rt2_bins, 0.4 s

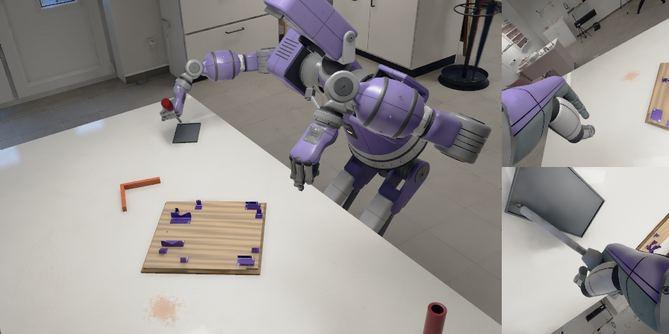R 461 -591 108, 89 -35 -30, 7 74 -66, 0, tips 35 64 102, 21 41 64, 5 40 64, -10 38 58. L 471 331 319, 0 0 -100, -97 -25 0, 5, tips 15 -32 124, 15 -62 125, 7 -44 74, -10 -41 66. Base. Camera 1052 1083 983, -43 -72 -55, -84 54 -6

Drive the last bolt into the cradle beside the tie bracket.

0 117 84 145 172 102 59 255 128 128 128 128 128 128 128 128 128 128 128 128 128 128 128 128 128 128 241 128 128 128 128 128 128 128 128 128 128 128 128 128 128 128
